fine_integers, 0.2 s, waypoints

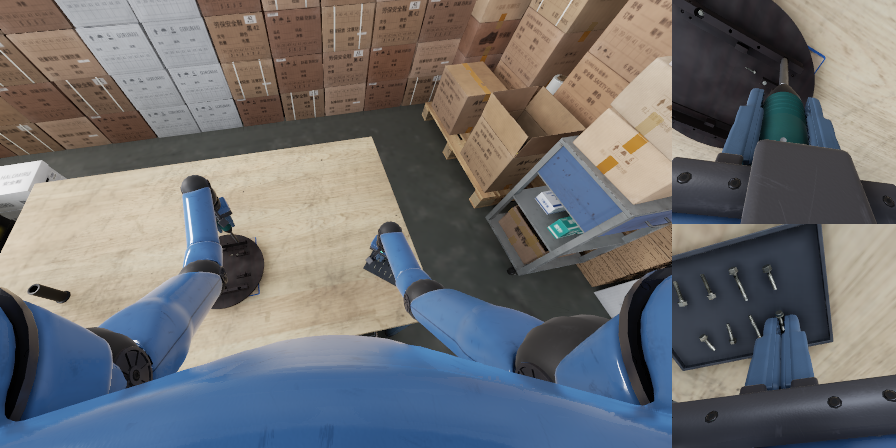R 500 -193 15, 2 -1 -100, 56 83 0, 5. L 569 395 176, 0 -1 -100, 50 -86 1, 36. Base. Camera 96 -2 993, 50 -1 -87, -2 -100 0
50002,-19295,1538,9209,29757,-51,465,56915,39454,17619,30271,8163,42,3635,0,0,0

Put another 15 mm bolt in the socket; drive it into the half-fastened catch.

49955,-19246,1392,9235,29819,-35,0,56826,39446,17187,30286,8152,56,2664,-4,-52,-1
